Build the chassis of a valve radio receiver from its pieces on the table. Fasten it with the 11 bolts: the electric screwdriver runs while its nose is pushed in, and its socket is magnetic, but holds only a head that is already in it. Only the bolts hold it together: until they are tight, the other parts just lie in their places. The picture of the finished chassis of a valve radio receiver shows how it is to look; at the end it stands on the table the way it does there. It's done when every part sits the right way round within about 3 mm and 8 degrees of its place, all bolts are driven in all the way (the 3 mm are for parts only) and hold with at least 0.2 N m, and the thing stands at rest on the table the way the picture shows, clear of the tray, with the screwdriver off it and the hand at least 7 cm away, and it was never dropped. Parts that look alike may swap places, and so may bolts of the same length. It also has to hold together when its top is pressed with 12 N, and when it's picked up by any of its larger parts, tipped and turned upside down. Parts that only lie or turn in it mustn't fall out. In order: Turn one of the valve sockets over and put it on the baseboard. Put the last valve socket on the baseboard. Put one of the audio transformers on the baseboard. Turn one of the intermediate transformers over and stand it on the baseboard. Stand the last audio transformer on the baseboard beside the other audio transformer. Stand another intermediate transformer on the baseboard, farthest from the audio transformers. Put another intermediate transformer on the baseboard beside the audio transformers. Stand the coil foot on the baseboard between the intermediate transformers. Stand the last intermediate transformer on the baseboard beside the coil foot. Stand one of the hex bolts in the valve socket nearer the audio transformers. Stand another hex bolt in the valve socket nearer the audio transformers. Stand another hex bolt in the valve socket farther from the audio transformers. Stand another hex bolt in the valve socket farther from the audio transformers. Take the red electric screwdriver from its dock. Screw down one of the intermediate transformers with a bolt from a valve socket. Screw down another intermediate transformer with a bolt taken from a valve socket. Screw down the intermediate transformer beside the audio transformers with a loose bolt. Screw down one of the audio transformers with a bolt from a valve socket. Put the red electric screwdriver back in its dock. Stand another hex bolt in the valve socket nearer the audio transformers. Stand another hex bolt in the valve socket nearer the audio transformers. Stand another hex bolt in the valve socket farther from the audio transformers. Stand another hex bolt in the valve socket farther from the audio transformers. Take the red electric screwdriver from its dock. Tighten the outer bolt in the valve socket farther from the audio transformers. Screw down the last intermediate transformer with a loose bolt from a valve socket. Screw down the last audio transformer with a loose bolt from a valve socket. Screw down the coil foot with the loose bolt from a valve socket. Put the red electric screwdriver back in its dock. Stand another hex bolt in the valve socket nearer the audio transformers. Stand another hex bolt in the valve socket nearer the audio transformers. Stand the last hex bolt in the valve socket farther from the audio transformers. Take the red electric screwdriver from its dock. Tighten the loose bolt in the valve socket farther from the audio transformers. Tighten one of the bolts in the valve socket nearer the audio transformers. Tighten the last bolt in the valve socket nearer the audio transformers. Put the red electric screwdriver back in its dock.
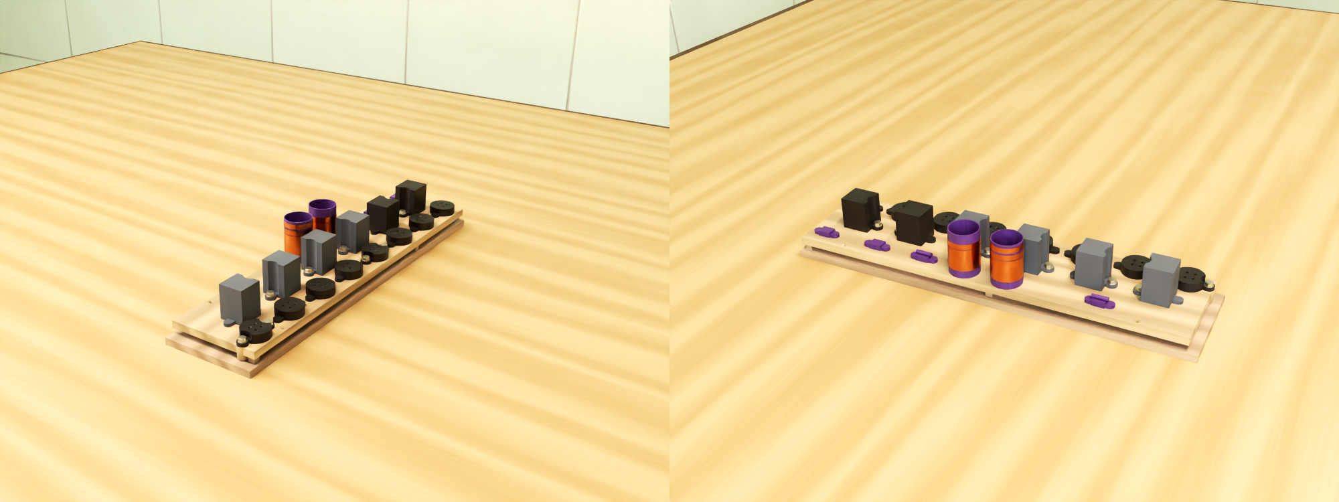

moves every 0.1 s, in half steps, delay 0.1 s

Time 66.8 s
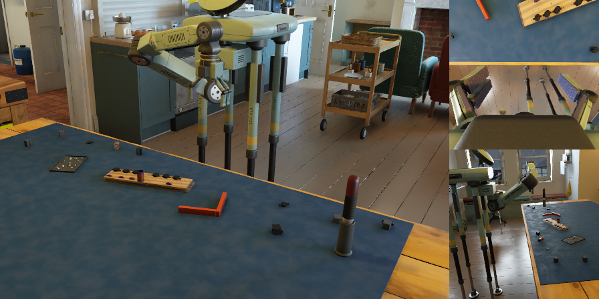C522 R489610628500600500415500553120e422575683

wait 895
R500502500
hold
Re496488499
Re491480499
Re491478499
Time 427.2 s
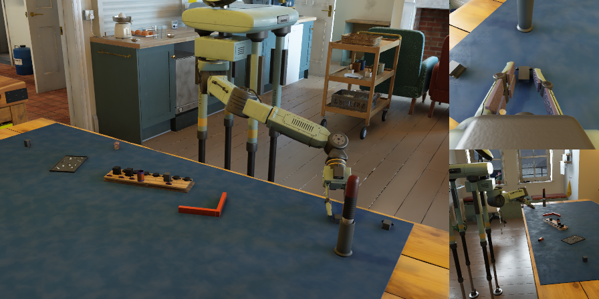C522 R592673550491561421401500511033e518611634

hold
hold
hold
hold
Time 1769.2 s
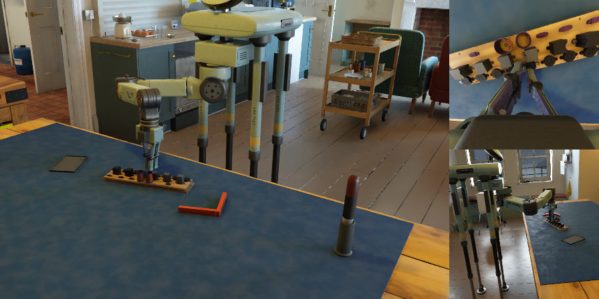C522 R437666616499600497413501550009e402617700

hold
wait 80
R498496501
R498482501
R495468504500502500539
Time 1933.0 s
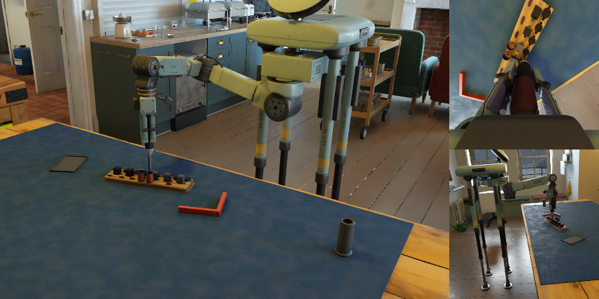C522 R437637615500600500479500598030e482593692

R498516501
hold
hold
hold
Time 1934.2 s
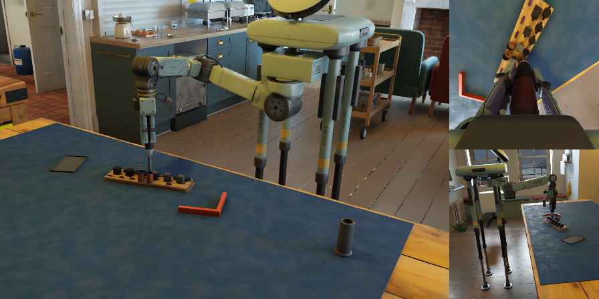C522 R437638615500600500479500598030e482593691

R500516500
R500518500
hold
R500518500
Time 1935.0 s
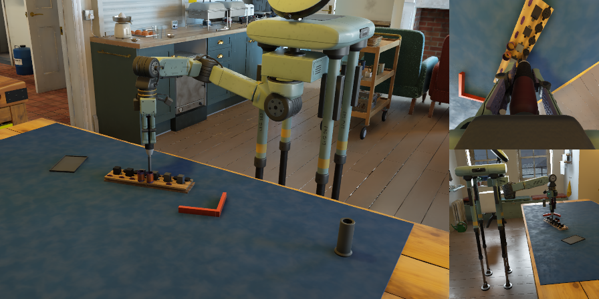C522 R437638615499600500479500598030e482593692

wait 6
R500512500
R500504500
R505498496502500501500
R512496490506500506500
R519500486510500514500
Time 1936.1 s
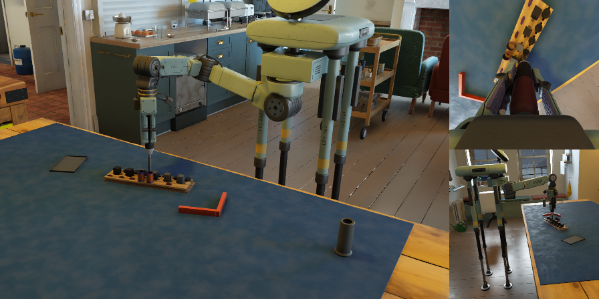C522 R437637615498600502479498598030e482592691

R522502483513500515500
R523502480513500517500
R523504480513500517500
R521504481513500517500
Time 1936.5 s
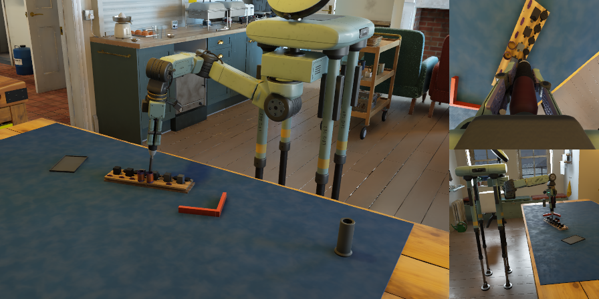C522 R442637611485598512480485597030e482587689

R521506481513500517500
R521506481513498517500
R521508481513498517500
R516504485510500512500e492496473
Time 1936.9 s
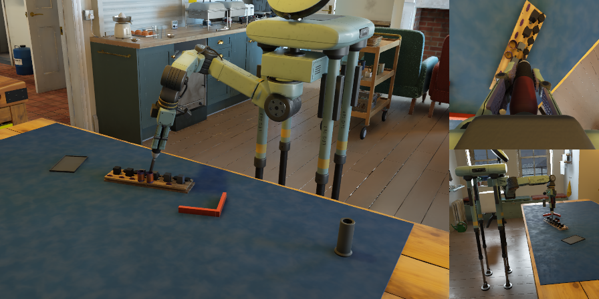C522 R447639607472593522482472594030e481582683

R510494491504500505500
R505490494
R502494499
hold
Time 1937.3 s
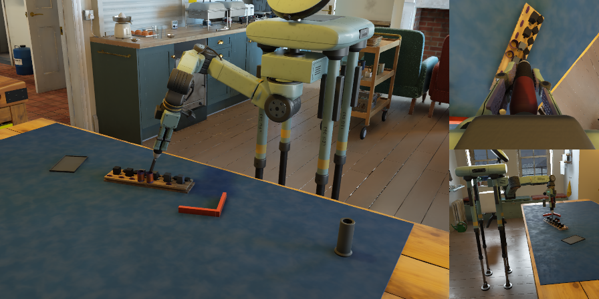C522 R449638605469592525483469593030e480581679

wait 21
R500496500
R494488506496500495500
R485478513490500488500
R477468520483500478500
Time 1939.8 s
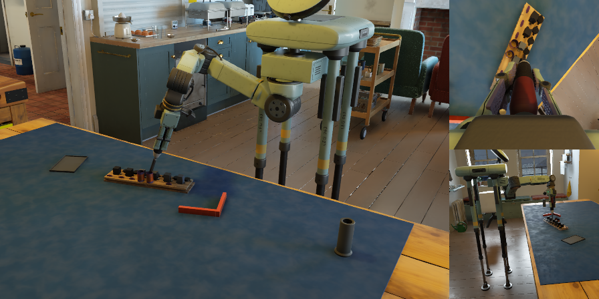C522 R448638605470592524483470594030e481581680

R472460523479500473500
R473450523481504479500
R478448517485512486500
R481464512488536493500
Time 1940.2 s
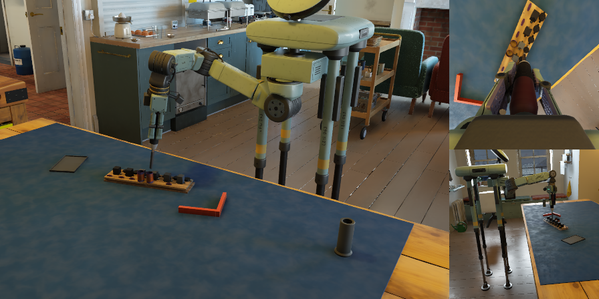C522 R443629610487599511480487597030e482584686

R479486513489560497500
R477496513491572499500
R477498515492574500500
R479498515492572500500
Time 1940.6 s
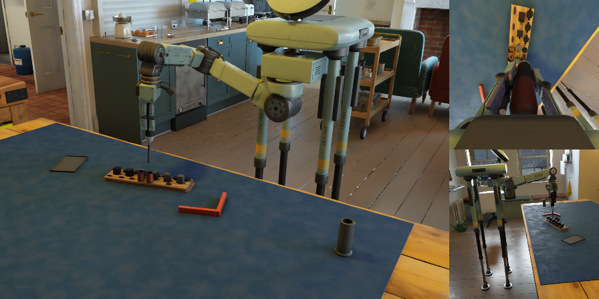C522 R438625613494600506519496598030e483583687

R477496515491574499500
R477498515493574498500
R477500515495574497500
R479506513495564497500
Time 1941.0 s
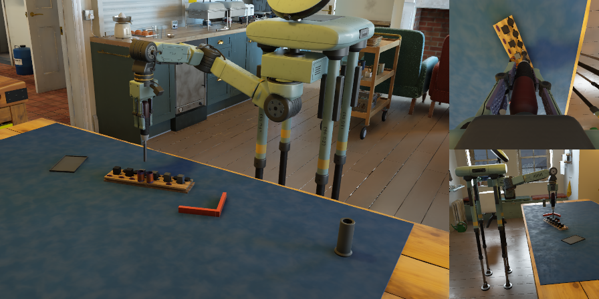C522 R433625616497600502568500573030e485582688

R482512510497550497500
R492520507498530499500
R499524502
R501516502
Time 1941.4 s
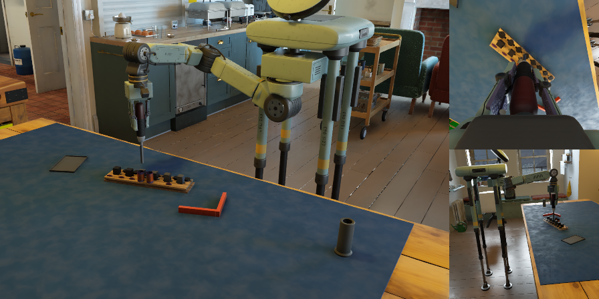C522 R430628618500600500590500543030e485582688

hold
R500498500500500500500
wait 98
R501500498
R501504496
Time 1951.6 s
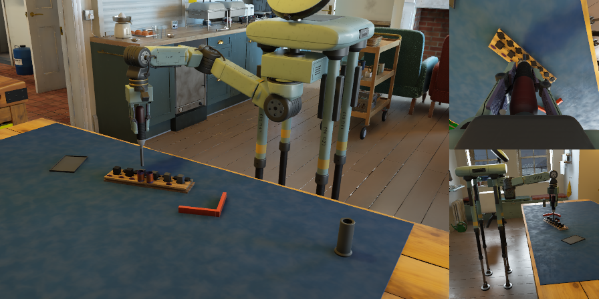C522 R430630618500600500590500543030e485583689

R503508495
R503508495
R501508498
R501510498
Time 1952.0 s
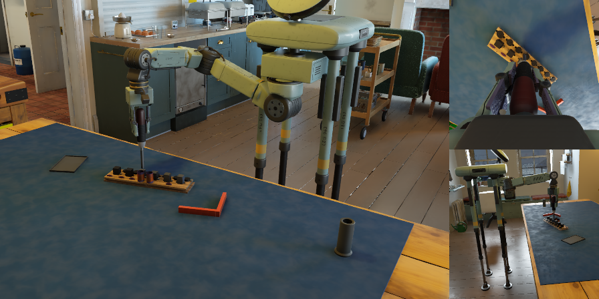C522 R430632617500600500590500543030e484583689

R502510499
R500508500
hold
R500502500
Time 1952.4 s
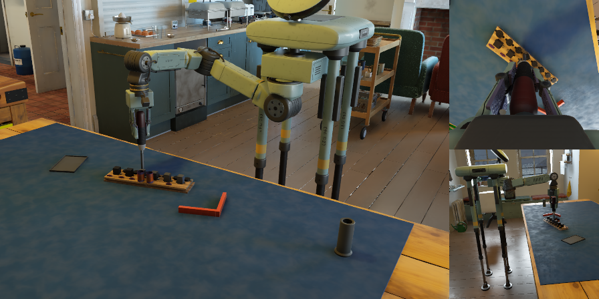C522 R430634617500600500590500543030e484585689

R500502500
R500502500
R500502500
R500502500500490500500
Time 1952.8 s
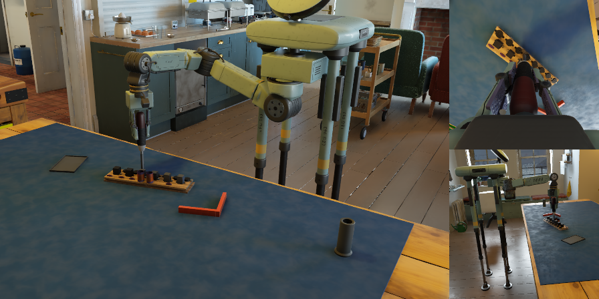C522 R430635617500600500590500543030e484585689

R500500500500476500500
R500500500500468500500
R500500500500464500500
R500500500500464500500
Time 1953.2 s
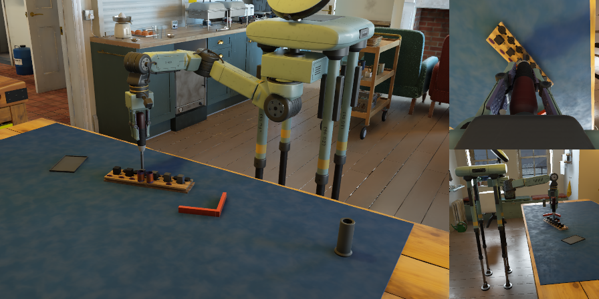C522 R430635617500600500581500558030e483586689

R500502500500466500500
R500500500500466500500
R502498499500466500500
R502498499500466500500
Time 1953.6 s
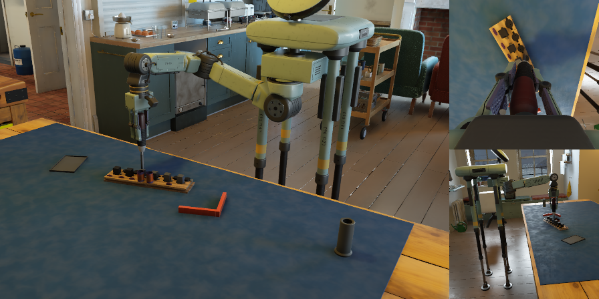C522 R430636617500600500563500578030e483588690

R500498500500466500500
R501498502499466498500
R501500502499466498500
R500500500502466499500
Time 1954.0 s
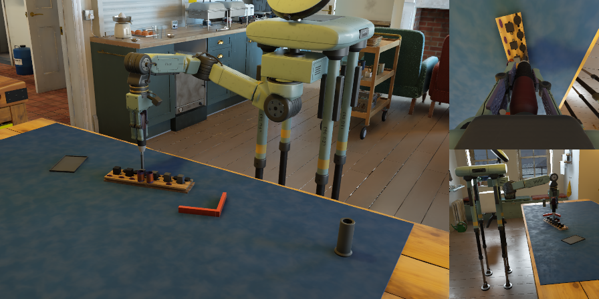C522 R430636617500600500541501591030e482590690

R502500499502466499500
R500500500501466498500
R500500500499466498500
R500500500499468498500
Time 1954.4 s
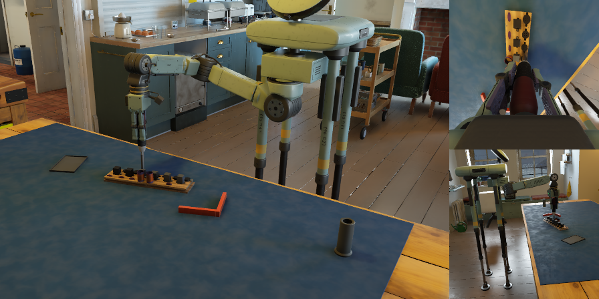C522 R430636617500600500515500599030e481592690

R500500500500468500500
R500500500500466500500
R499500498500466500500
R499500498500476500500
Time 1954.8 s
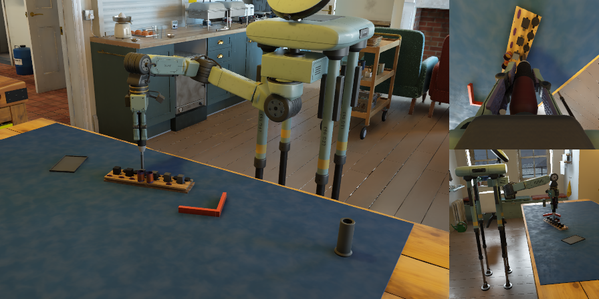C522 R430636617500600500490500599030e481593690

R500500500500490500500
hold
hold
hold
hold
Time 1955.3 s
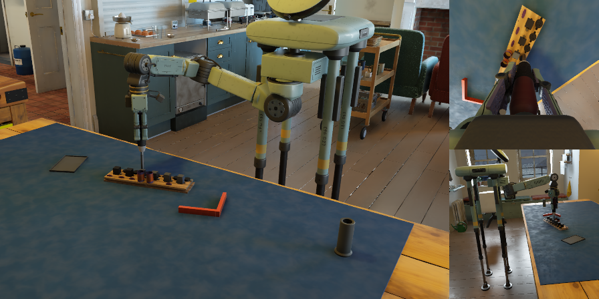C522 R430636617500600500482500598030e481594689

hold
R500504500
R501508498
R500514500
R500514500
R500512500
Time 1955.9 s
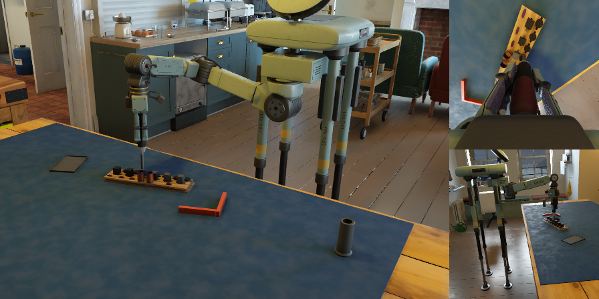C522 R430637617499600500482500598030e481594689

hold
R499512498
hold
hold
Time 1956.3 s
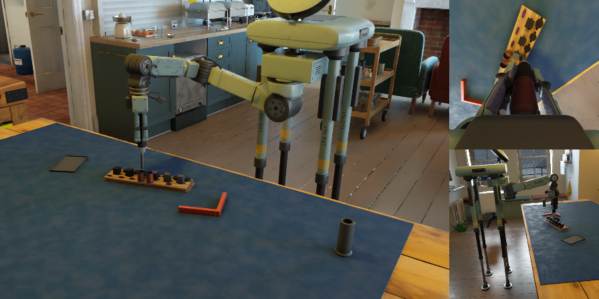C522 R430637617499600500482500598030e481594690

hold
R500512500
hold
R498512499
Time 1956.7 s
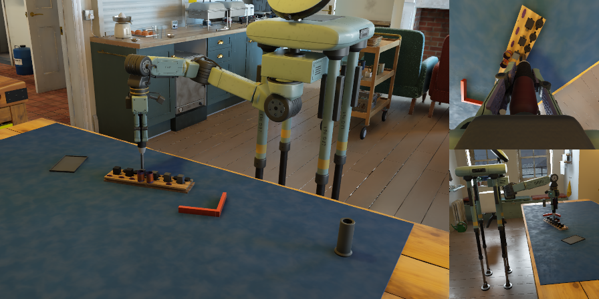C522 R430637617499600500482500598030e481594690

hold
hold
R500512500
hold
